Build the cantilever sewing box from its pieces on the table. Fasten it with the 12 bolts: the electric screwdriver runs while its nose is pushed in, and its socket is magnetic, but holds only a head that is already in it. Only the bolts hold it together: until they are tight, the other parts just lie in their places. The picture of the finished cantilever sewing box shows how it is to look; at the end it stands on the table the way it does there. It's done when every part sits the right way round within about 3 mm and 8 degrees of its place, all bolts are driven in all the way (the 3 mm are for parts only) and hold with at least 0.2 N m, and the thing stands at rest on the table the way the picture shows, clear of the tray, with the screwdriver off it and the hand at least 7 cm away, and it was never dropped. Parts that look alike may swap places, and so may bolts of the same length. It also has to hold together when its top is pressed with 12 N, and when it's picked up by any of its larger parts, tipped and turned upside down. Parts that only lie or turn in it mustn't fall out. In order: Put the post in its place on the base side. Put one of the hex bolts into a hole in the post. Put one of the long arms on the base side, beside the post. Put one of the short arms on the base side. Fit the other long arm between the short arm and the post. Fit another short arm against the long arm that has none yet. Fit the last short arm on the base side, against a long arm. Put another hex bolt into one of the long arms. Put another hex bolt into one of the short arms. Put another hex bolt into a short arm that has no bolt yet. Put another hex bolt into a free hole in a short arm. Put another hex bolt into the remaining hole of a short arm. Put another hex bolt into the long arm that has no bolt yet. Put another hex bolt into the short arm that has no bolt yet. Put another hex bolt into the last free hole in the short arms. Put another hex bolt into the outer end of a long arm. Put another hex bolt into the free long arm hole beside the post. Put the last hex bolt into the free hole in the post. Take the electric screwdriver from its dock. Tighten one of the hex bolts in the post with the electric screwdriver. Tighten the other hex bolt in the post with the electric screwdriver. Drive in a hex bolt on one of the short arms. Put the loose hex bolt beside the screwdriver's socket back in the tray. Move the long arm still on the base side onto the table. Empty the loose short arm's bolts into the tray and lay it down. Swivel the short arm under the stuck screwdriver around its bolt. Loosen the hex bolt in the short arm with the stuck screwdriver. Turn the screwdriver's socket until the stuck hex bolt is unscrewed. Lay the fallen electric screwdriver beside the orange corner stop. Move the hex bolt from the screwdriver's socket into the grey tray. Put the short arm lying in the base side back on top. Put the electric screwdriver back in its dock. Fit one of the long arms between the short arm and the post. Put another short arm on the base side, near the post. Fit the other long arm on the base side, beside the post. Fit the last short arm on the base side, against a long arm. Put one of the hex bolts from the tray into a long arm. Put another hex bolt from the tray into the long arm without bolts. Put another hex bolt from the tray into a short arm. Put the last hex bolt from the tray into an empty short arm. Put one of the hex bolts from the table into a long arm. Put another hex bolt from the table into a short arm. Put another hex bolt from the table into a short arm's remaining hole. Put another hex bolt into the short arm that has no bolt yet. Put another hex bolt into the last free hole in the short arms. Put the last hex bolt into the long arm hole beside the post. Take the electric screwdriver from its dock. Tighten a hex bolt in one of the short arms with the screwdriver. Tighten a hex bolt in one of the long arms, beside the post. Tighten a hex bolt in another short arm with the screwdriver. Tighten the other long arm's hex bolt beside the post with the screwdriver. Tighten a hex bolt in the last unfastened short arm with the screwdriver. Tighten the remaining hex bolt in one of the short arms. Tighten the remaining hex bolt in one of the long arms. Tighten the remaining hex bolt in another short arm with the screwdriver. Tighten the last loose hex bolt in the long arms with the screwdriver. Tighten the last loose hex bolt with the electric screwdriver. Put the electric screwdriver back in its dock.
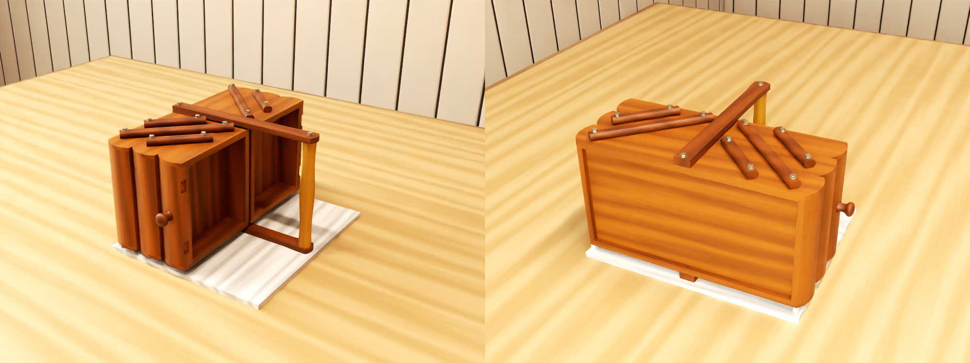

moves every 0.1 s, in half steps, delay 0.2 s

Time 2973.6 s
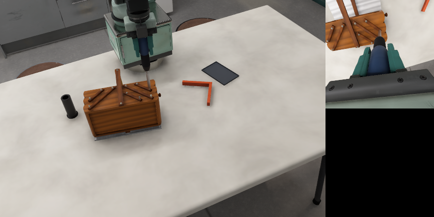C544 R473650471500600500598500518034e459549540

R504482469
R507492452
R507498446
R506500453
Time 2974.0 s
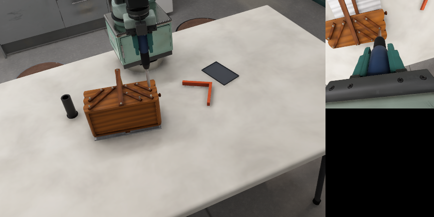C544 R473647467500600500598500518034e459550536

R504504469
R502508484
R502506493
R500500500499500501500
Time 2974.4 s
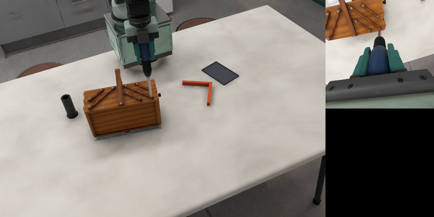C544 R475647459500600500598500518034e461553530

hold
R500498500
hold
hold
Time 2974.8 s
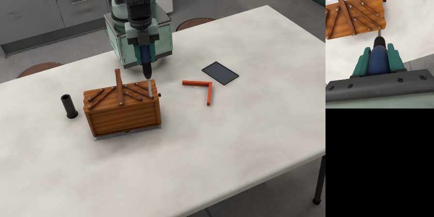C544 R475648458500600500598501518034e461553530

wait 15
R500498503
R500498508
R500500511
R500500511
R500500508
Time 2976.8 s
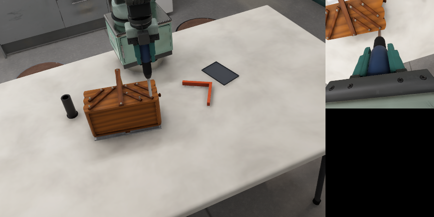C544 R475648459500600500598501518034e461552531

hold
hold
hold
hold
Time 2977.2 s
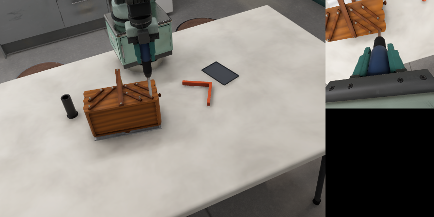C544 R474649461500600500598501518034e461552532

hold
hold
hold
hold
hold
hold
R500498500501500499500
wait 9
R499498499
hold
hold
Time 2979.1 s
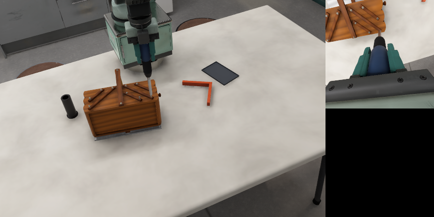C544 R474649461500600500598500518034e461552532

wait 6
R500500500
hold
R500502500
hold
hold
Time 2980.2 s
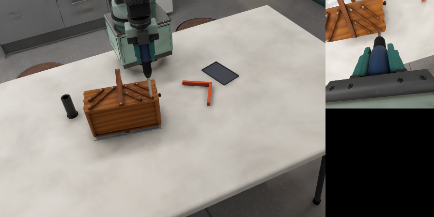C544 R474649460500600500598500518034e461552531

R500500500500498500500
R500500500500484500500
R500500500500470500500
R500500500500464500500
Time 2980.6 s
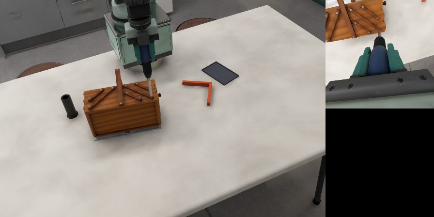C544 R474649460500600500598500518034e461552531

R500500500500462500500
R500500500500462500500
R500500500500468500500
R500500500500494500500
